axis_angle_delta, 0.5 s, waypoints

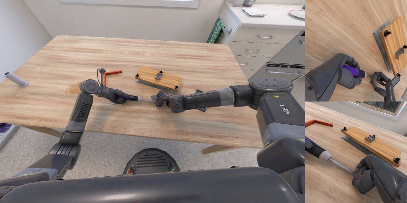R 451 -52 -2, 5 38 -93, 100 -9 1, 0, tips 17 39 106, 19 52 108, 7 44 66, -10 42 58, -22 41 53. L 465 100 49, -17 -95 -25, -43 -16 89, 23, tips 14 -26 124, 23 -64 125, 6 -65 125, -11 -43 56, -22 -42 51. Base. Head -3 53. Camera 106 -4 560, 53 -4 -84, -6 -100 1

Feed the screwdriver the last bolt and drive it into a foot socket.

right position: -0.1 0.2 0.2; rotation: 0.42 -0.03 0.91 0.2; thumb: 0.1 0.3 -0.2; index: 0.1 -0.3 -0.2; middle: 0.0 0.0 0.0; ring: 0.0 0.0 0.0; little: 0.0 0.0 0.0
left position: 0.0 -0.1 0.1; rotation: -0.05 -0.95 -0.31 14.7; gripper: 0.8; thumb: 0.2 -2.5 -0.8; index: -0.2 1.3 -0.5; middle: 0.0 1.0 -0.4; ring: 0.0 0.0 0.0; little: 0.1 0.1 0.1
base: 0.0 0.0 0.0
